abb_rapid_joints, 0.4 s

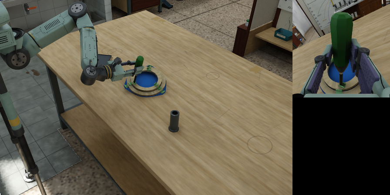R joints 1 111 105 125 151 109 -95, 666 -365 177, 98 -10 -16, -15 -90 -40, 33. Torso joints 577. Base. Camera -43 -1311 927, 49 61 -62, 78 -63 0
MoveAbsJ [0.7,111.1,105.2,125.1,151.0,108.9,-95.5], vmax, fine, tool0;
g_MoveTo 33.3;
Set_torso [577.2];
Set_base [0.0,0.0,0.0];

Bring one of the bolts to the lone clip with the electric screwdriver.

MoveAbsJ [0.8,111.2,105.2,125.1,151.1,109.0,-95.4], vmax, fine, tool0;
g_MoveTo 19.7;
